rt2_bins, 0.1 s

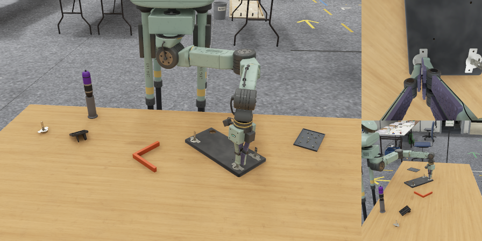R 729 313 52, 0 0 -100, -70 71 0, 0. Base. Camera 1741 213 788, -86 -10 -50, -11 99 -1

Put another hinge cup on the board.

0 128 129 127 128 128 128 255 128 128 128
